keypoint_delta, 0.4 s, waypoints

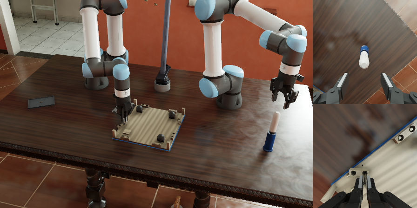R -162 1010 1359, 0 100 0, 84 0 54, 6. L 550 791 1195, -2 100 -1, 45 0 -89, 63. Camera 1075, 0 56 83, 100 -1 0

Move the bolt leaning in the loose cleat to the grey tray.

R484484508502500504493500498 L500500500500499500500500500
